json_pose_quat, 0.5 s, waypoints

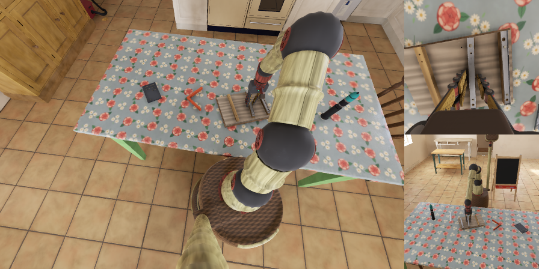R 492 -304 802, 1 -1 -100, -22 -98 1, 28. Base. Camera 33 169 1623, 38 -13 -91, -31 -95 0
{"arm": {"position": [0.492, -0.304, 0.802], "rotation": [0.004, 0.994, -0.111, 0.004], "gripper": 0.028}, "base": [0.000, 0.000, 0.000]}

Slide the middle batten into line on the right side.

{"arm": {"position": [0.493, -0.304, 0.799], "rotation": [0.004, 0.994, -0.111, 0.005], "gripper": 0.023}}
